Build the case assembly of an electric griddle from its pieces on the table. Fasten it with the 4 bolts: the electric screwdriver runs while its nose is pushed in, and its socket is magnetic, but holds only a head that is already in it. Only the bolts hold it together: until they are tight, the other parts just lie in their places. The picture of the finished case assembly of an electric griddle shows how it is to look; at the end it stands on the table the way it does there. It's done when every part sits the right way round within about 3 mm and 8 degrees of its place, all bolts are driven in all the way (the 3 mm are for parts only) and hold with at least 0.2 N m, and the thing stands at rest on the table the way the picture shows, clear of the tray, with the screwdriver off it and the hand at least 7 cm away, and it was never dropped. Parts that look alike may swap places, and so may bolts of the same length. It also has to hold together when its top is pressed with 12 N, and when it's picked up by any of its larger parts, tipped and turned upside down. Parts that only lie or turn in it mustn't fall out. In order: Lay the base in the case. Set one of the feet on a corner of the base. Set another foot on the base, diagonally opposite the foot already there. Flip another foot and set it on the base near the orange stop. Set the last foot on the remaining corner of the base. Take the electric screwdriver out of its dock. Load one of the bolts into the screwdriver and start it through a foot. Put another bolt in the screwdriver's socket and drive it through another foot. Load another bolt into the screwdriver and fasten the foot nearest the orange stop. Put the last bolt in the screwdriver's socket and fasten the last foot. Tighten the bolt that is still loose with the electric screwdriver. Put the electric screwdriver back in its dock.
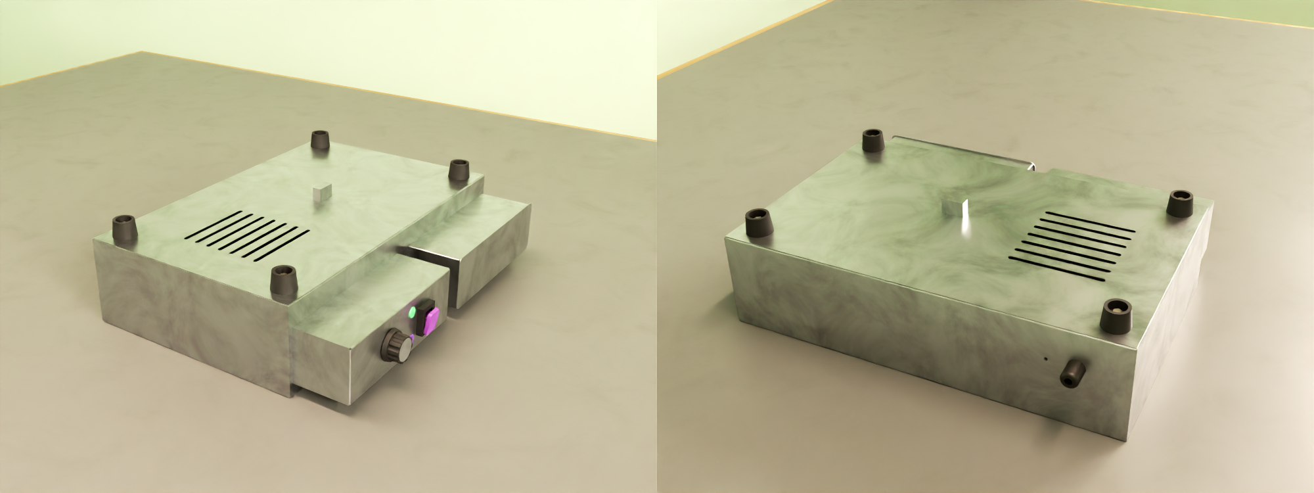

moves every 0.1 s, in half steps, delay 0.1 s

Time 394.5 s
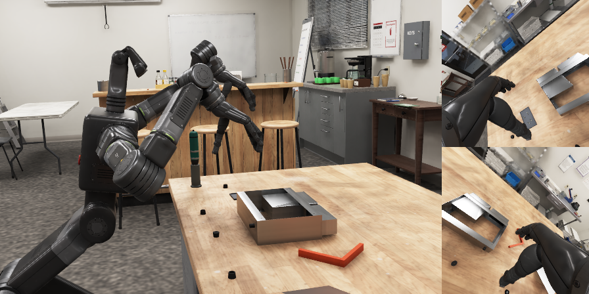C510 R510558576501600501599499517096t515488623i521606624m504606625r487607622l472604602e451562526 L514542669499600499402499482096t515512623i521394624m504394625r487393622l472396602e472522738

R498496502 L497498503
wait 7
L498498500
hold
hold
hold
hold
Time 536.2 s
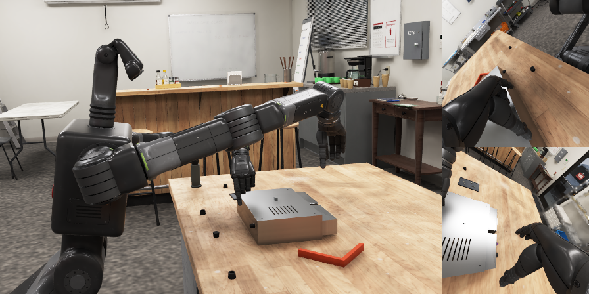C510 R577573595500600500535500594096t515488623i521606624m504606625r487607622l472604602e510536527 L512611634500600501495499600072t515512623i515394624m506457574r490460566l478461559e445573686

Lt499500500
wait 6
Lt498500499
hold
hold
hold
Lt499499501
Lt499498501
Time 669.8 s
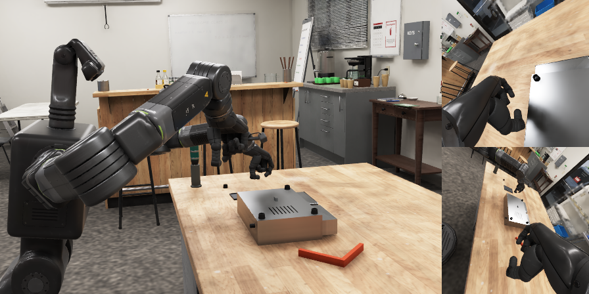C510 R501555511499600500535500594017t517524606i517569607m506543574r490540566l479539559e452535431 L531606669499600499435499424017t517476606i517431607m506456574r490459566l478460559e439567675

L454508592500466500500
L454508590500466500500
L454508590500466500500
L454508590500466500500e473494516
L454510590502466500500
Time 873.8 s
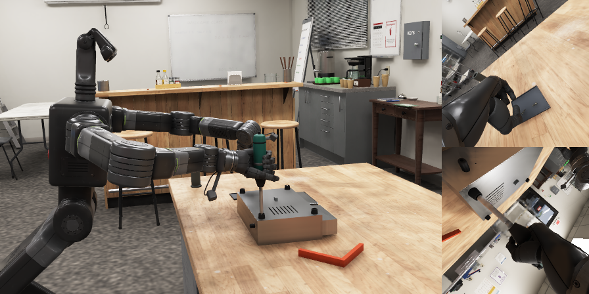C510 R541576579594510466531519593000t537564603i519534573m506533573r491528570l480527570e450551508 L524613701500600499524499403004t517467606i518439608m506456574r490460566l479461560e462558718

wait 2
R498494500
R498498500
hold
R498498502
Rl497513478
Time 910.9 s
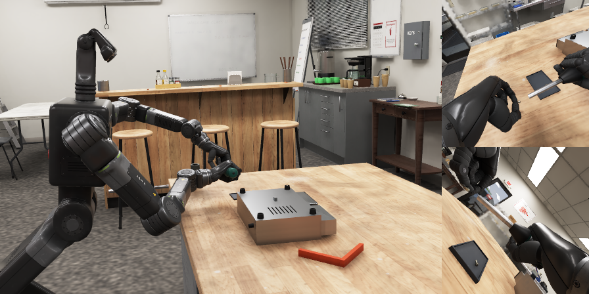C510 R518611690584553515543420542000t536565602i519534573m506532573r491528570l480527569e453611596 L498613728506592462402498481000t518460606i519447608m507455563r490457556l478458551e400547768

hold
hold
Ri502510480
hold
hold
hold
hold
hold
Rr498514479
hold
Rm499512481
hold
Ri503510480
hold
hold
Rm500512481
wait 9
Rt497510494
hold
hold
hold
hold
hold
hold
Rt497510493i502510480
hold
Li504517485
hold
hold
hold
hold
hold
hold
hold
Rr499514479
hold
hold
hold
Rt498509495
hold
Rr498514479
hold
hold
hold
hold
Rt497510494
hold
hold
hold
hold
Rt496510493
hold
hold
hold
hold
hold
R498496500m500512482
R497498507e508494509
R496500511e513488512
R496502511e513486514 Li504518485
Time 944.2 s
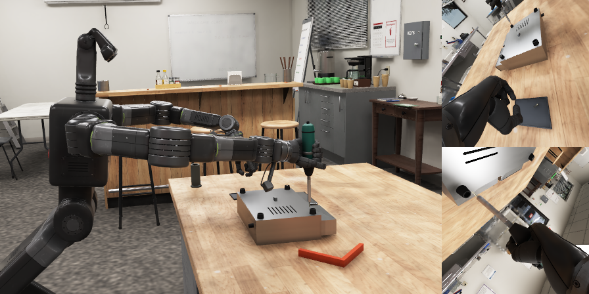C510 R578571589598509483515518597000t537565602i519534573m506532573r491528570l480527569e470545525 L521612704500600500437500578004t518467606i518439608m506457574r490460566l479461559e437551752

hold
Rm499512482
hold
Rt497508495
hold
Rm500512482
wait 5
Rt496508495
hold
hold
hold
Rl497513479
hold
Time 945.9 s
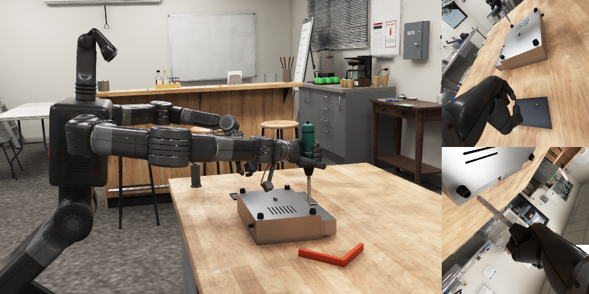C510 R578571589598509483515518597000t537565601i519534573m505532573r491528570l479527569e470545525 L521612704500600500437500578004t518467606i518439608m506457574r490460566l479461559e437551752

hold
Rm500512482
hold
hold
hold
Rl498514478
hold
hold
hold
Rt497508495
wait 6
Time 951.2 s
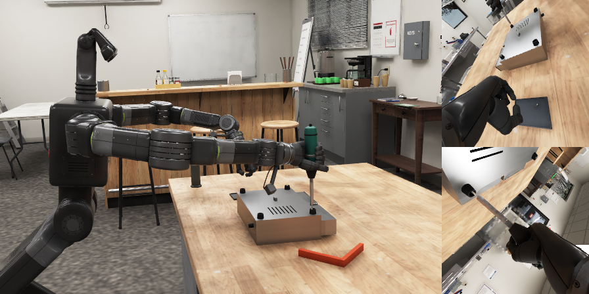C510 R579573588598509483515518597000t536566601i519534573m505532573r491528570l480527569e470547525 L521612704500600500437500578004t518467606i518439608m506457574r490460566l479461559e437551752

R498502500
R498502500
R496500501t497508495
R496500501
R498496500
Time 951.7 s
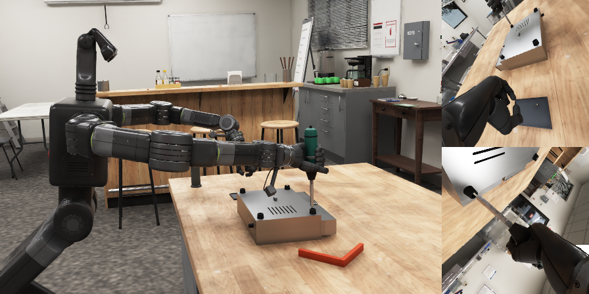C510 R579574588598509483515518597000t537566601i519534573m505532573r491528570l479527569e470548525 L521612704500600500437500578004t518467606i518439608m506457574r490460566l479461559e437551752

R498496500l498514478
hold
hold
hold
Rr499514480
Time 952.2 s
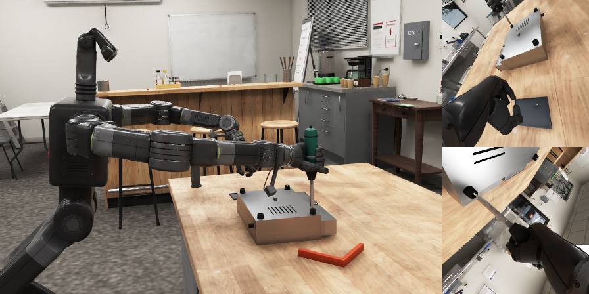C510 R580574588598509483515518597000t537566601i519534573m505532573r491528570l480527569e470548526 L521612704500600500437500578004t518467606i518439608m506457574r490460566l479461559e437551752

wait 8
Rr498514480
hold
Rt498508495
Rm501512482
R496494501
hold
R500494498m500512482
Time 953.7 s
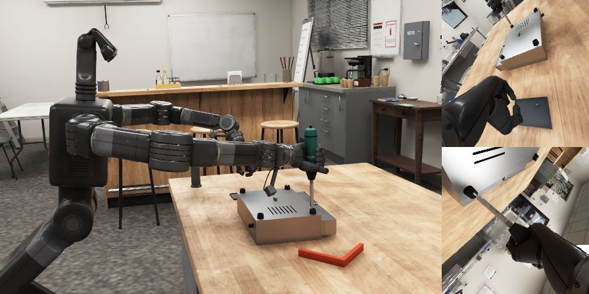C510 R579573588598509483515518597000t537566601i519534573m506532573r491528570l480527569e470548525 L521612704500600500437500578004t518467606i518439608m506457574r490460566l479461559e437551752

hold
hold
R498498500t497508495
hold
R496500501
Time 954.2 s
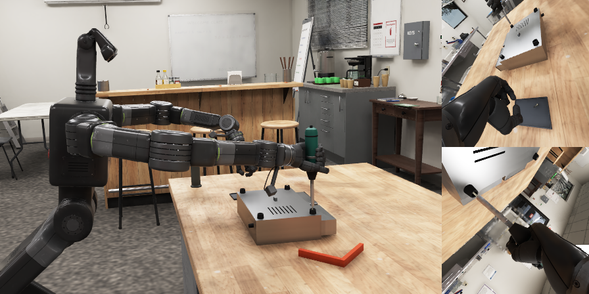C510 R580574587598509483515518597000t537566601i519534573m506532573r491528570l480527569e470548526 L521612704500600500437500578004t518467606i518439608m506457574r490460566l479461559e437551752

hold
hold
Rm499512482
hold
Rt496508495
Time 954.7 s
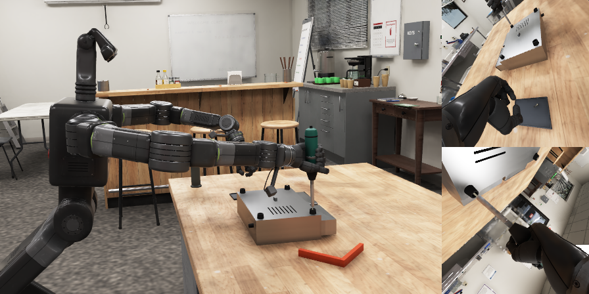C510 R580574587598509483515518597000t537566601i519534573m505532573r491528570l480527569e470548526 L521612704500600500437500578004t518467606i518439608m506457574r490460566l479461559e437551752

hold
hold
Rm500512482
R498494500
hold
hold
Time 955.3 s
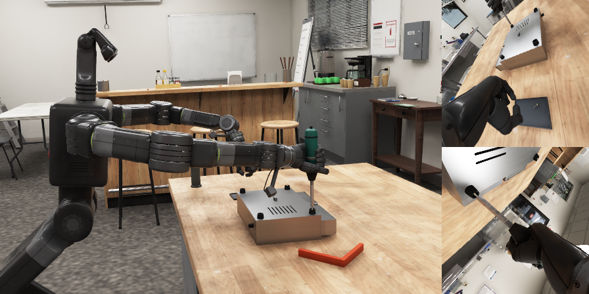C510 R580574587598509483515518597000t537566601i519534573m505532573r491528570l480527569e470548526 L521612704500600500437500578004t518467606i518439608m506457574r490460566l479461559e437551752

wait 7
R498492500
R498490500t497508495
hold
hold
R497498503
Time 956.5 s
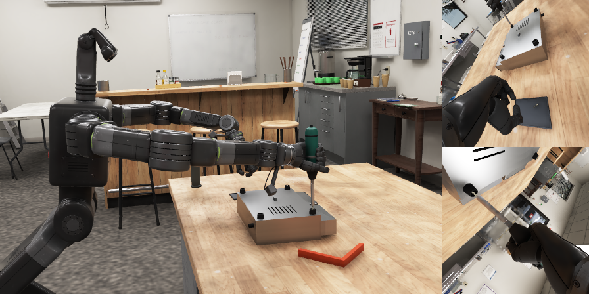C510 R580573587598509483515518597000t537566601i519534573m505532573r491528570l480527569e470548526 L521612704500600500437500578004t518467606i518439608m506457574r490460566l479461559e437551752

hold
R496500501
R498500500
hold
hold
hold
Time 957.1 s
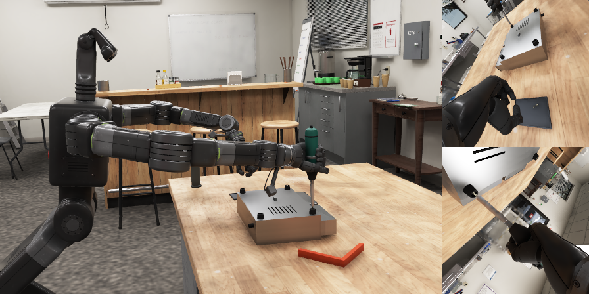C510 R580574588598509483515518597000t537566601i519534573m505532573r491528570l480527569e470548526 L521612704500600500437500578004t518467606i518439608m506457574r490460566l479461559e437551752

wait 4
Rl497513479
hold
hold
hold
Rm501512482
Rl498514479
hold
Rt498508495m500512482
hold
hold
hold
R496494501
R496492499
hold
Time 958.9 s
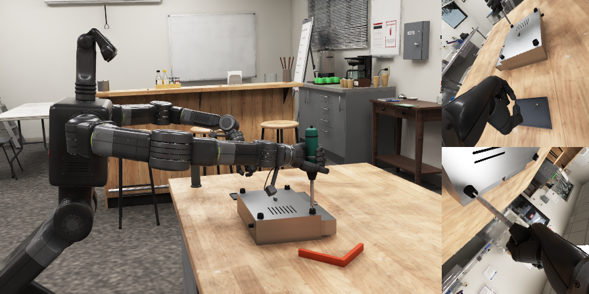C510 R580574588598510483515518597000t537566601i519534573m506532573r491528570l480527569e470547526 L521613704500600500437500578004t518467606i518439608m506457574r490460566l479461559e437551751

Rt497508495
R496494499
hold
R498498500
R498498500m499512482
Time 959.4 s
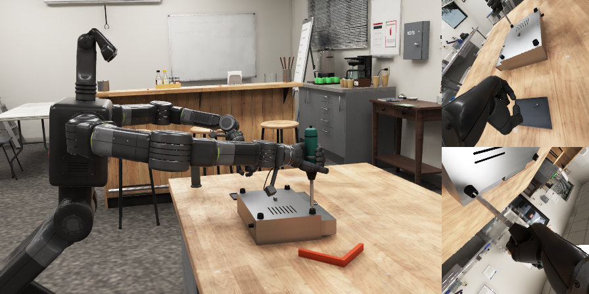C510 R580574587598509483515518597000t537566601i519534573m506532573r491528570l480527569e470548525 L521612704500600500437500578004t518467606i518439608m506457574r490460566l479461559e437551752

hold
R496498501
hold
Rt496508495m500512482
Rl498513478
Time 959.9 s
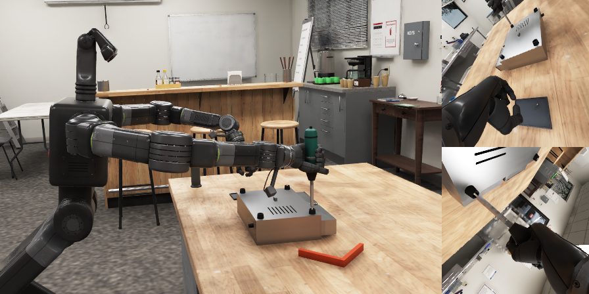C510 R580574587598509483515518597000t537566601i519534573m505532573r491528570l480527569e470548525 L521612704500600500437500578004t518467606i518439608m506457574r490460566l479461559e437551752

hold
hold
hold
hold
hold
hold
R498496500
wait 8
R498500500t497508495
R500502500
R502502500
R500500500
R498500498
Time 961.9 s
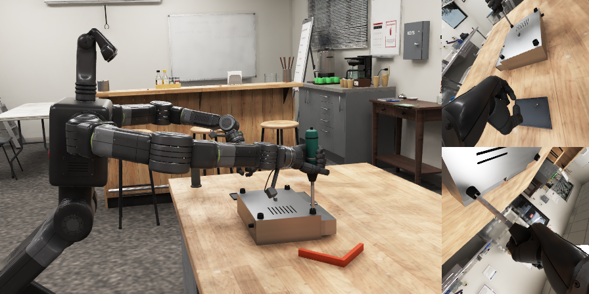C510 R580575587598509483515518597000t537566601i519534573m505532573r491528570l480527569e470549526 L521612704500600500437500578004t518467606i518439608m506457574r490460566l479461559e437551752

R496500499
R498500498
hold
hold
hold
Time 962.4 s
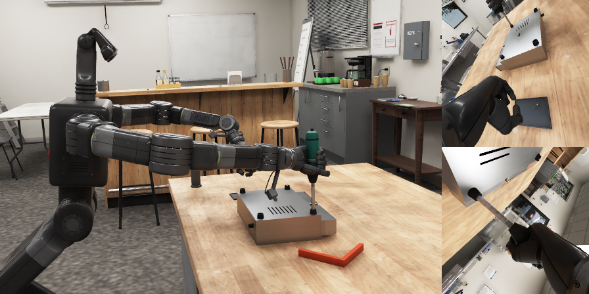C510 R580576587598509483515518597000t537566601i519534573m506532573r491528570l480527569e470550526 L521612704500600500437500578004t518467606i518439608m506457574r490460566l479461559e437551752

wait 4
Rm501512482
hold
R497496503
R497496505m500512482
R499496504
R498496502t498508495
R498496500
R498496498
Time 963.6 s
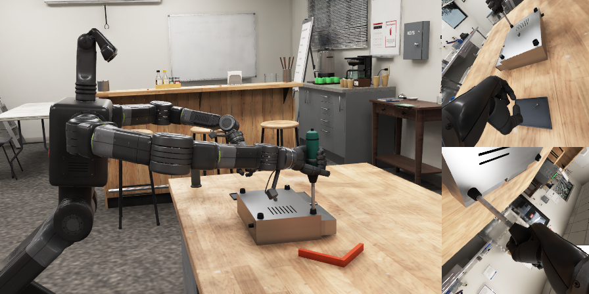C510 R580576587598509483515518597000t537566601i519534573m506532573r491528570l480527569e470550526 L521612704500600500437500578004t518467606i518439608m506457574r490460566l479461559e437551752

hold
R494496499
hold
hold
R498496500m499512482
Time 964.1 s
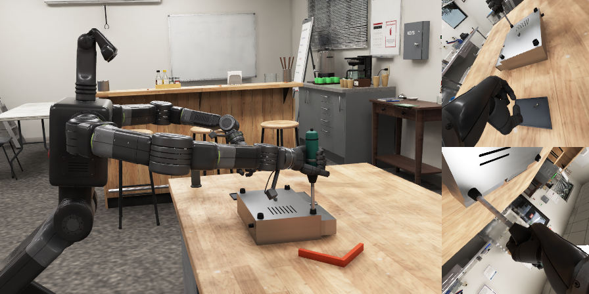C510 R580576587598509483515518597000t537566601i519534573m506532573r491528570l480527569e470550526 L521612704500600500437500578004t518467606i518439608m506457574r490460566l479461559e437551752

R500496500t497508496l498514479
hold
hold
hold
Rm500512482
Rt496509494
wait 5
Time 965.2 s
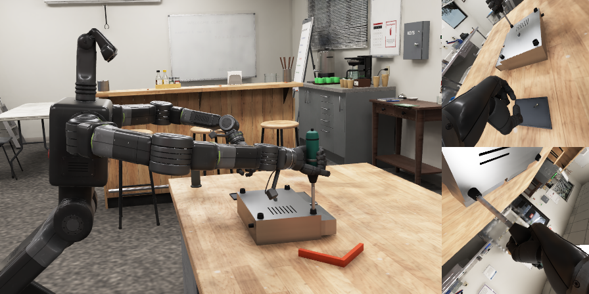C510 R580576587598509483515518597000t537565602i519534573m505532573r491528570l480527569e470550526 L521612704500600500437500578004t518467606i518439608m506457574r490460566l479461559e437551752

R496498501l497513479
hold
hold
Rt497508495
hold
hold
Rl498514479
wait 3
R498498500
R498502500
R500506500
hold
R500506500
hold
R498506500
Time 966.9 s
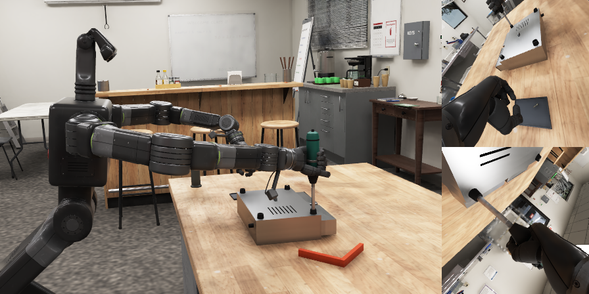C510 R581577587598510483515518597000t537565602i519534573m505532573r491528570l480527569e471550526 L521612704500600500437500578004t518467606i518439608m506457574r490460566l479461559e437551751

hold
R498506502
hold
hold
R498504500l498513478
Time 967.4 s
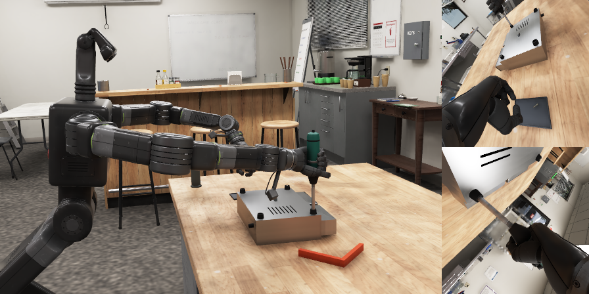C510 R581577587598510483515518597000t537565602i519534573m505532573r491528570l480527569e471550527 L521612704500600500437500578004t518467606i518439608m506457574r490460566l479461559e437551751

Rm501512482
hold
R498504500r499514480
Rm500512482
R498506500
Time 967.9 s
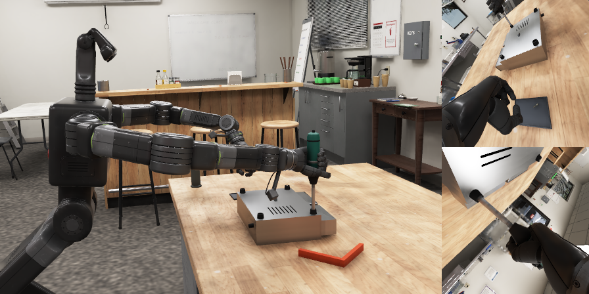C510 R581577587598511483515518597000t537565602i519534573m506532573r492528570l480527569e471550527 L521612704500600500437500578004t518467606i518439608m506457574r490460566l479461559e437551751

hold
hold
hold
hold
hold
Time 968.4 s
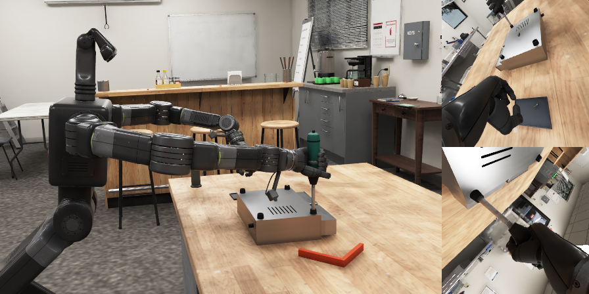C510 R581577587598511483515518597000t537565602i519534573m506532573r492528570l480527569e471550527 L521612704500600500437500578004t518467606i518439608m506457574r490460566l479461559e437551751

hold
Re496540499
Rr498514480
hold
hold
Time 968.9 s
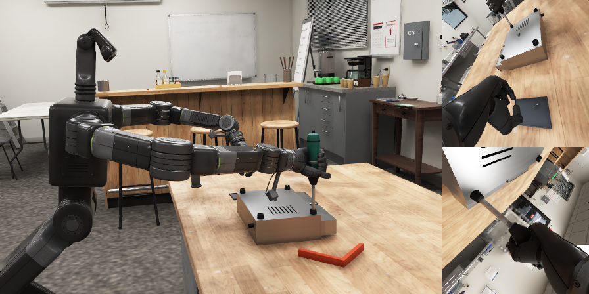C510 R581578587598511483515518597000t537565602i519534573m506532573r491528570l480527569e470554526 L521612704500600500437500578004t518467606i518439608m506457574r490460566l479461559e437551751

R496504501
hold
Rm499512482
R498504500
R498506500i503511480
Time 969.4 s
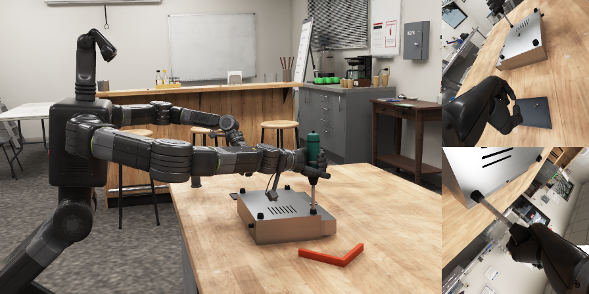C510 R581578587598510483515518597000t537565602i519534573m505532573r491528570l480527569e470554526 L521612704500600500437500578004t518467606i518439608m506457574r490460566l479461559e437551751

hold
Rm500512482
hold
hold
hold
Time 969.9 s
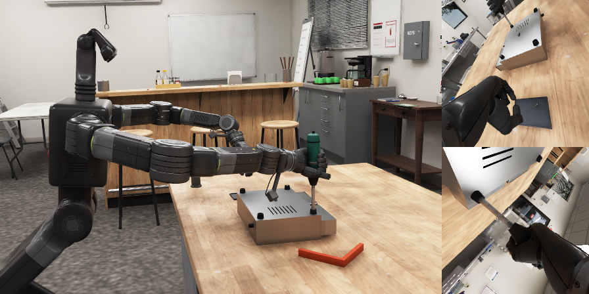C510 R581578587598511483515518597000t537565602i520534573m505532573r491528570l480527569e470554526 L521612704500600500437500578004t518467606i518439608m506457574r490460566l479461559e437551751

hold
R498506500
hold
hold
hold
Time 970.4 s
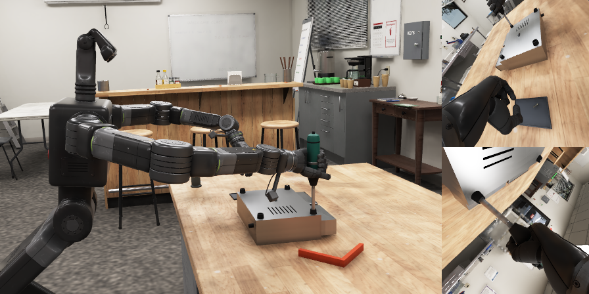C510 R581578587598511483515518597000t537565602i520534573m505532573r491528570l480527569e470554526 L521612704500600500437500578004t518467606i518439608m506457574r490460566l479461559e437551751

Rr499514480
Rl498514479
hold
Rm501512482
R496506501
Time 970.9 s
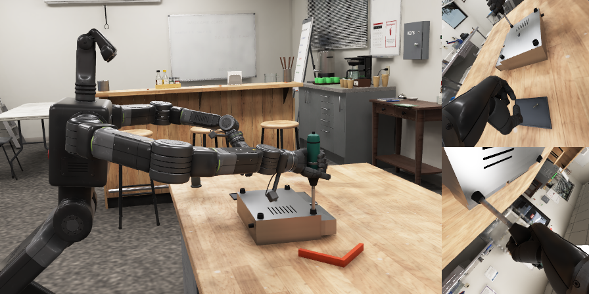C510 R581578587598511483515518597000t537565602i520534573m506532573r492528570l480527569e470554526 L521612704500600500437500578004t518467606i518439608m506457574r490460566l479461559e437551751

hold
hold
Rm500512482
R498506500
Rl497513479
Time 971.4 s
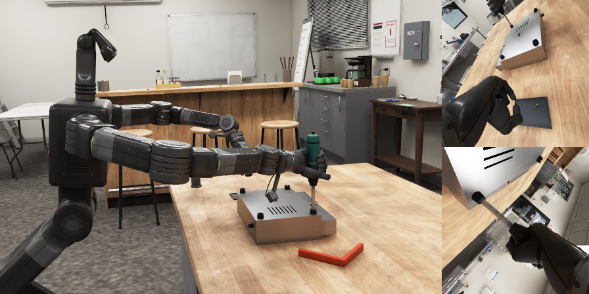C510 R581578587598510483515518597000t537565602i520534573m506533573r492528570l480527569e470555526 L521612704500600500437500578004t518467606i518439608m506457574r490460566l479461559e437551751

hold
hold
R498506500i502511480r498514480
hold
hold
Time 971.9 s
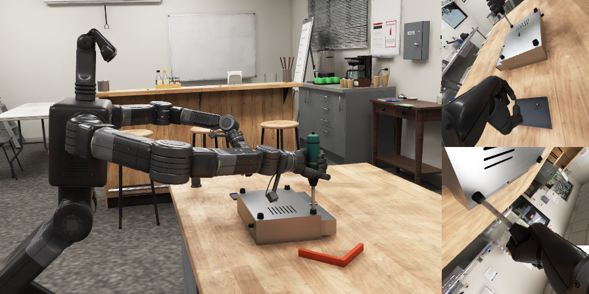C510 R581578587598510483515518597000t537565602i519534573m506532573r491528570l479527569e470555526 L521612704500600500437500578004t518467606i518439608m506457574r490460566l479461559e437551751

R498506500l498513478
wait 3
Rt498508495m499512482
Rl498514478
hold
Rt497508495e493546504
hold
Rm500512482
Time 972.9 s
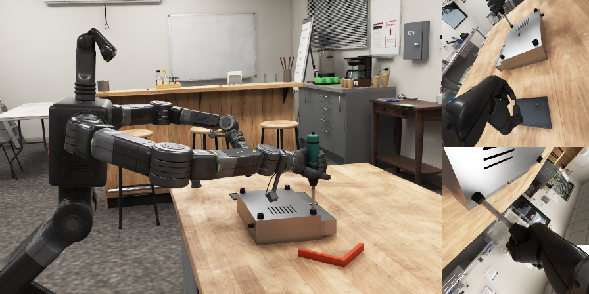C510 R581579587598511483515518597000t537565602i519534573m505532573r491528570l479527569e469559527 L521612704500600500437500578004t518467606i518439608m506457574r490460566l479461559e437551751

R496502501
R496500501r499514480
R496496501
R496496499
R494494499
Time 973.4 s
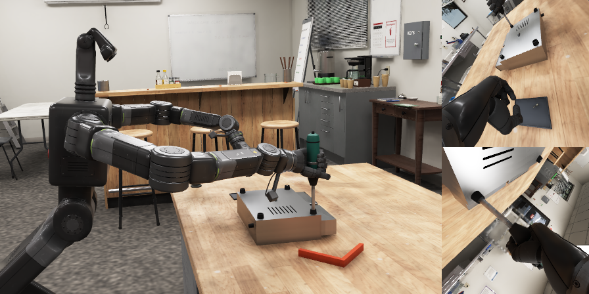C510 R581578587598510483515518597000t537565602i519534573m505532573r491528570l480527569e469559526 L521612704500600500437500578004t518467606i518439608m506457574r490460566l479461559e437551751

R494492501
R496492501m501512482
R496488501
R496482501
R496472501
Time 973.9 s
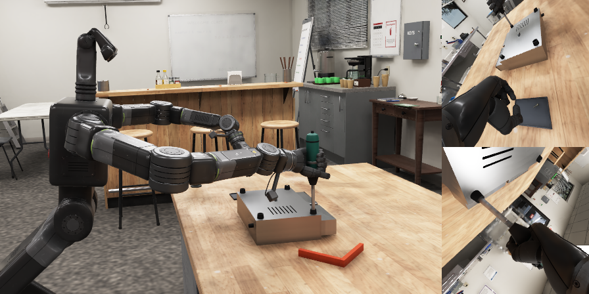C510 R581577587598509483515518597000t537565602i519534573m506532573r492528570l480527569e469559526 L521612704500600500437500578004t518467606i518439608m506457574r490460566l479461559e437551752

R496462501
R496470501m500512482
R498474500
R498482500r498514480
Rt496508495
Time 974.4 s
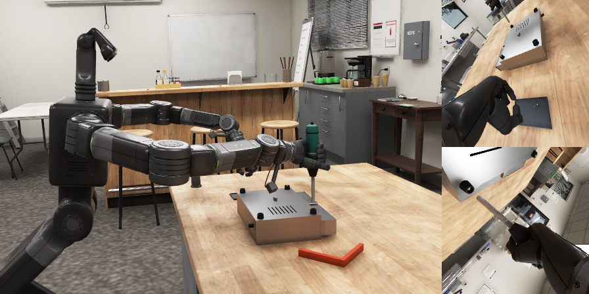C510 R580570587598509483515518597000t537565602i519534573m506532573r491528570l480527569e469554525 L521612704500600500437500578004t518467606i518439608m506457574r490460566l479461559e437551751

R496494501
hold
Rm499512482
hold
hold
hold
hold
hold
Ri503511480
hold
Rm500512482
hold
hold
Rt497508496
hold
hold
hold
hold
hold
hold
Rt497509494
hold
Rm501512482
hold
Rl497513478
hold
hold
Rm500512482
hold
Rl498514478
hold
hold
Rm499512482
hold
hold
Ri502511480
hold
hold
Rr499514480
hold
hold
hold
hold
Rm500512481
hold
hold
Rr498514480
hold
Rt497508494m500512482
hold
hold
hold
Rt497507496
hold
hold
hold
hold
Rt497507496
hold
hold
hold
hold
Rt497507496
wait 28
Rr499514480
hold
hold
hold
hold
hold
hold
Rr498514480
hold
hold
hold
hold
Rl497513479
Rm500512483
hold
Lt500498500i500503500
L496504499497500503500i500502499
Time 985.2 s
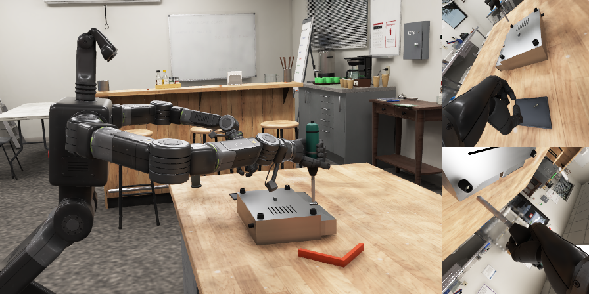C510 R580570587598509483515518597000t537565601i519534573m506533573r491528570l479527569e469554525 L521612704500600500437500578003t518466606i518440608m506457574r490460566l479461559e437551751

Rt496507497 L493514497491500508500t500496498i501504498m500500498r500500498l500500498
L489528496484500514500t500494497i501505497m500500497r500500497
Rl498514478 L489536496479498517500m500500497r500500497l500500497
L487544495476498520500i500503499m500500497r500500497
L486544493474500522500i500502500m500500497r500500497l501500498
